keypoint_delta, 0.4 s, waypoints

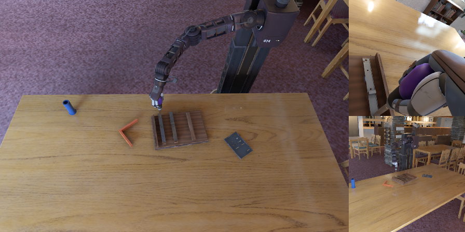R -65 990 689, 12 99 -8, -55 0 -83, 22, tips 12 21 104, 19 54 105, 6 57 104, -8 36 47, -18 35 43. Base. Camera 1180, 1 85 52, 100 -2 0

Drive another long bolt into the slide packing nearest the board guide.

R501506501491500487507499512t502516495i500494499m500491497r500499501l501499501 B500500500
